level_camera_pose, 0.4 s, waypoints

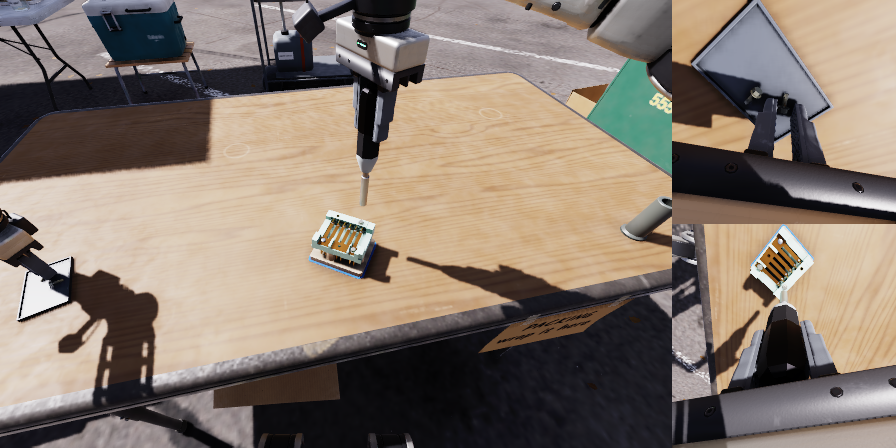R 50 217 375, 1 100 0, -56 1 83, 34. L -564 474 294, 0 100 -1, -93 0 37, 16. Base. Head 0 49. Camera 496, 0 76 66, 100 0 0
R512554344501600500444501583034 L359619323500600499407500537016 B500500500 E500500

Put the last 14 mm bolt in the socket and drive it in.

R512554344501600500444501583000 L357612319500600499407500537014
